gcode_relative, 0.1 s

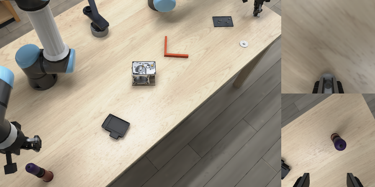R 502 -623 329, 0 1 -100, -53 -85 -1, 58. L 515 777 35, 13 10 -99, -69 72 -2, 11. Camera 916 -481 1163, -34 30 -89, 66 75 0

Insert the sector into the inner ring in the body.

T1 G91 G1 X1.5 Y-11.0 Z-4.5
T2 G91 G1 X0.0 Y0.0 Z0.0 A0.0 B0.0 C0.0 S0.1
